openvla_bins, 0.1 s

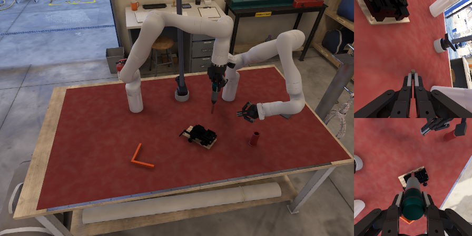R 200 -164 1191, 1 70 71, 50 61 -61, 34. L 381 -25 1384, -71 13 69, -20 -98 -3, 3. Camera 1093, 0 -70 -71

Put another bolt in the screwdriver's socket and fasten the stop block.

128 128 128 128 128 128 1 116 131 121 113 125 151 0
